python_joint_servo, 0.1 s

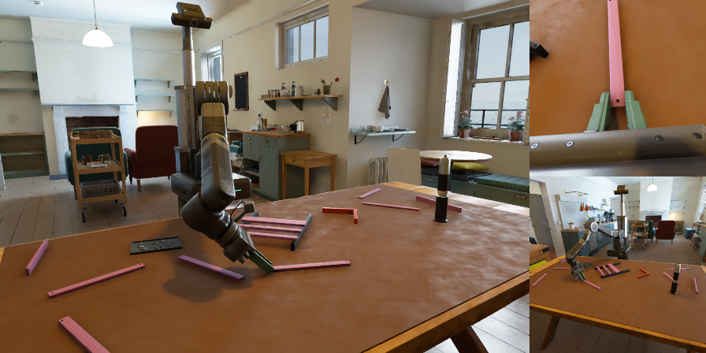R joints 22 78 43 51 69 -114, 721 -141 16, 27 67 -69, 93 -37 0, 19. Torso joints 490. Base. Camera 1469 -598 415, -84 51 -19, 52 85 -1
arm.servo_j([0.386, 1.368, 0.752, 0.883, 1.209, -1.988])
arm.gripper.move(0.019)
torso.move(0.490)
base.move(0.000, 0.000, 0.000)

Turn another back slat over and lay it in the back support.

arm.servo_j([0.388, 1.347, 0.768, 0.882, 1.208, -1.990])
arm.gripper.move(0.015)
